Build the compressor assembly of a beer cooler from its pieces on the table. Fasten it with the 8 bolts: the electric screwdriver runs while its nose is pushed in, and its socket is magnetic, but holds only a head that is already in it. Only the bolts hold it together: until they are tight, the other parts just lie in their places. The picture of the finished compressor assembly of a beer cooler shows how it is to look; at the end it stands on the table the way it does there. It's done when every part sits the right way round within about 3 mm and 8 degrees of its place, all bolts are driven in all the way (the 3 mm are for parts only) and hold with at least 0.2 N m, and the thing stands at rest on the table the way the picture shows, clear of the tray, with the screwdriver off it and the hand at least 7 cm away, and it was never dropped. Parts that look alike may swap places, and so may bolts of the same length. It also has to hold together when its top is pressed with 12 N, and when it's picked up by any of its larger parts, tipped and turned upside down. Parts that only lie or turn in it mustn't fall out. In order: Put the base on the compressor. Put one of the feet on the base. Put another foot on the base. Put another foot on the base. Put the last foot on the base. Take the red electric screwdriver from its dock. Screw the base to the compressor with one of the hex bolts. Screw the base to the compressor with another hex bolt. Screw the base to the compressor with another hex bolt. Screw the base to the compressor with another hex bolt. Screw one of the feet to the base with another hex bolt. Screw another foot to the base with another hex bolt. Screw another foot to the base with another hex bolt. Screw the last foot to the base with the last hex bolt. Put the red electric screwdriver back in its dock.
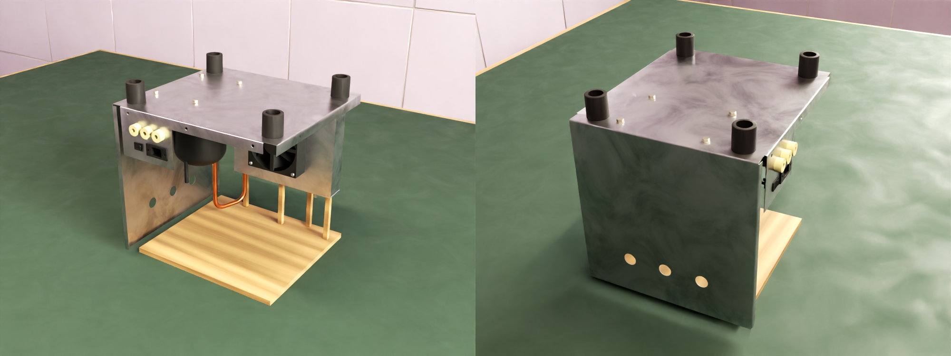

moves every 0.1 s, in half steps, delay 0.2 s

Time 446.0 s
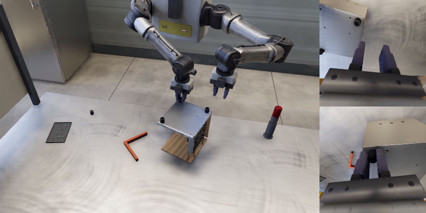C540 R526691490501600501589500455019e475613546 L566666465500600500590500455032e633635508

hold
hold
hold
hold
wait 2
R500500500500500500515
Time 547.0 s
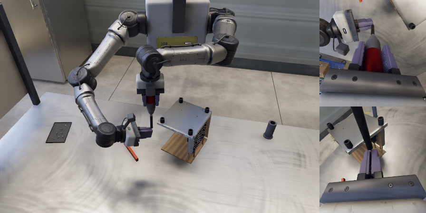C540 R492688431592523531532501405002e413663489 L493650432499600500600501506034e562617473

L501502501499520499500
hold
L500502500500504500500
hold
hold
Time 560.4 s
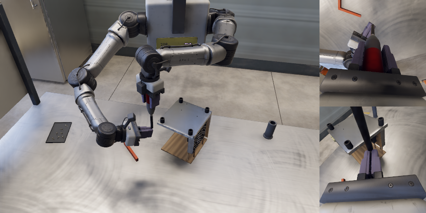C540 R492688431592523531532501405002e413664489 L493650432501600500566500425034e562617473

hold
hold
L499498499
hold
hold
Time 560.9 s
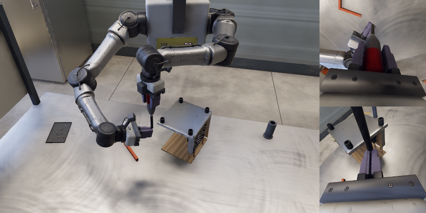C540 R492688431592523531532501405002e413664489 L494650432500600500566500425034e562617473

hold
R501500499
hold
R501500496
R501500496
R501500496
hold
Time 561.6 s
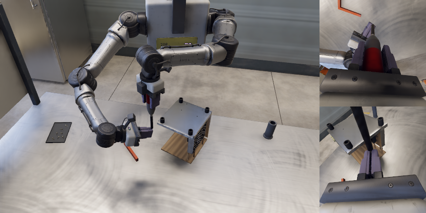C540 R492688431592523531532501405002e413664489 L494650432500600499566499425034e562617473

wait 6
R500500500
R500498503
R499498504
hold
R499498501500500500514
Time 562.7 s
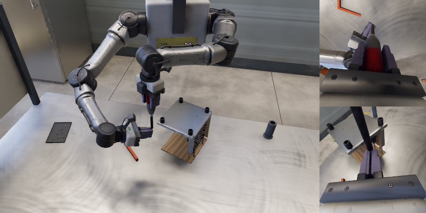C540 R492687431592523531532501405002e414664489 L494650432500600500566499425034e562617473

R500498500500500500508
hold
hold
R500500500
hold
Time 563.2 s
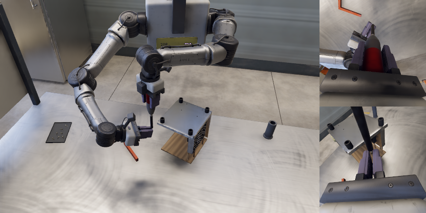C540 R492687431592523531532501405011e413664489 L493650432500600500566500425034e562617473

hold
hold
R496504499
R490510496
R488512495
R494508497
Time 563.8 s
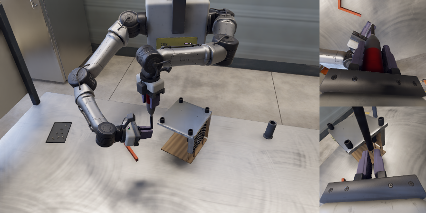C540 R491688431592523531532501405010e413664489 L494650432500600500566500425034e562617473

hold
R500500500
hold
hold
hold
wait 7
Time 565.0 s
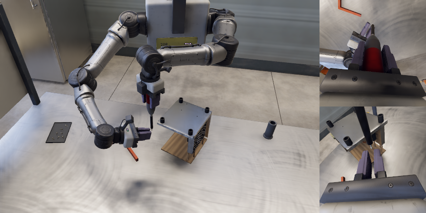C540 R490689431592523531532501405010e413664489 L494650432500600500566500425034e562617473

hold
hold
hold
hold
hold
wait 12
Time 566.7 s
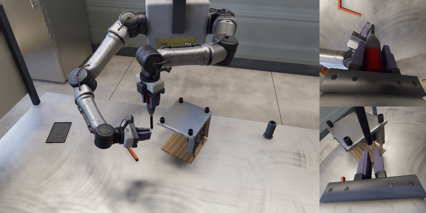C540 R490689431592523531532501405010e413664489 L494650432500600500566500425034e562617473

hold
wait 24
R486510501499500501500 L509492511
R465524503499500504500 L521486525e535490494
R440532515498502514500 L534486543
R421532533495506526500 L543492556
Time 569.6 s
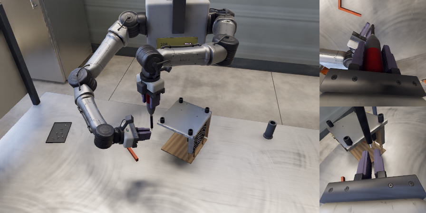C540 R489690431592523531532500405010e413665490 L494650433500600500566500425034e563617473

R410530545494506530500e428464551 L548498563
R404532548494506530500 L549502567
R407532545494504530500 L551504569
R407534545496504531500 L552504567e571492506
R407530545494504530500 L552502570e570480510
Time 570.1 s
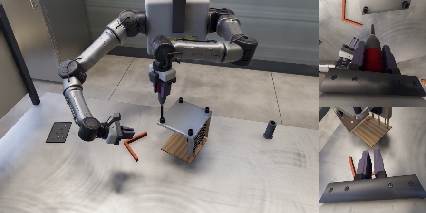C540 R469698439586543526527503404010e398659501 L505648447500600499566499425034e581617471

R405528543494506530500 L552502570
R408530543494506530500e454462553 L552504570503500500500
R408528543494504530500 L552500567
R407528542494504530500 L546508559
R406528546496506531500 L539518549500500500500
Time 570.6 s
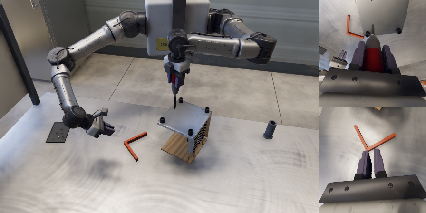C540 R444706452572567519521505402010e384650515 L519650465500600500566500425034e599616473

R403530546496506531500 L521526530
R401532542494504530504 L508528512
R402532538493504531500 L500526503
R404530539494506530500 L500520500
R404530545494506530500 L500510500
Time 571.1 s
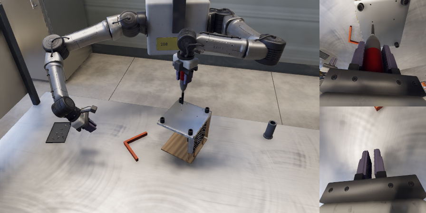C540 R419714464552585512515505401010e376641530 L527655475499600500566500425034e608619475

R401530548496506531500 L500502500
R403528546496504531500
R403526543494504530500
R404526545493506531500
R405528543493506531503
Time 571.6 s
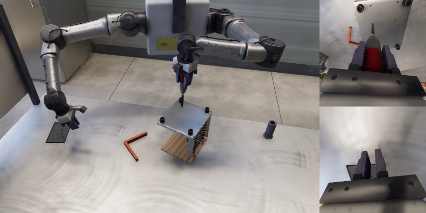C540 R396721475529595507509504401014e372634541 L527658476500600500566500425034e608621475

R410528542494506530500
R412528539495506528500
R436532528497504521500
R464534516498502511494
R489524503499500504500
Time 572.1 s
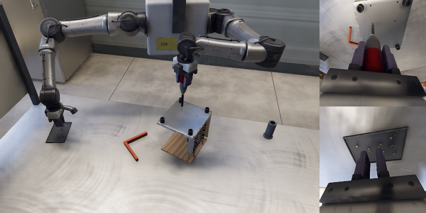C540 R372728486502600501504501400016e370629548 L527658476500600500566500425034e608621475

R499510501
R501502499500500500504
hold
hold
hold
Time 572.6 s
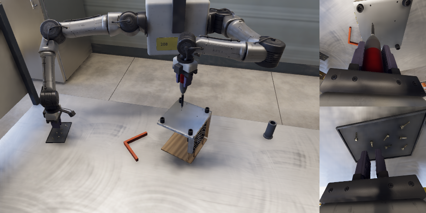C540 R365734490494600500503500400011e371630547 L527658475500600500566500425034e608621475

R500500500
hold
hold
hold
hold
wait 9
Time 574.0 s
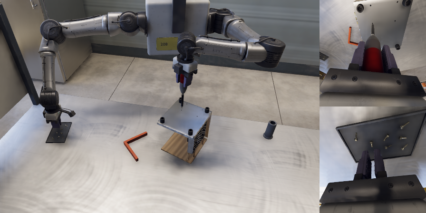C540 R365734489495600500502500400011e371630547 L527658475500600500566500425034e608621475

hold
hold
hold
hold
hold
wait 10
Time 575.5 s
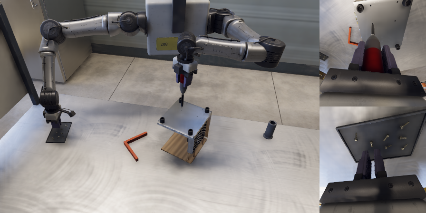C540 R365734489495600500502500400011e371630547 L527658475500600500566500425034e608621475

hold
hold
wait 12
L500500500
R500504500500504500500 L499504499
R500510500500508500500 L499508499
